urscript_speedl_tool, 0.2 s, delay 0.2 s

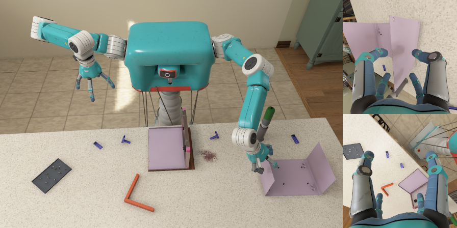R -323 761 806, 1 100 0, 100 -1 3, 126, tips 0 -73 123, 72 0 123, 0 72 123, -72 0 123. L 376 950 554, 57 82 1, -57 40 -72, 69, tips 0 42 123, 41 0 123, 0 -41 123, -41 0 123. Base. Camera 1088, -1 76 65, 100 1 0

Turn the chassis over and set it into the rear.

speedl(in_tool([0.000, 0.000, 0.000, 0.00, 0.00, 0.00]), a=5) # right
rq_move(0) # right
set_thumb([0.000, 0.000, 0.000]) # right
set_index([0.000, 0.000, 0.000]) # right
set_middle([0.000, 0.000, 0.000]) # right
set_ring([0.000, 0.000, 0.000]) # right
speedl(in_tool([-0.004, 0.007, 0.043, 0.02, -0.01, 0.01]), a=5) # left
rq_move(136) # left
set_thumb([0.000, 0.000, 0.000]) # left
set_index([0.000, 0.000, 0.000]) # left
set_middle([0.000, 0.000, 0.000]) # left
set_ring([0.000, 0.000, 0.000]) # left
set_base([0.000, 0.000, 0.00])
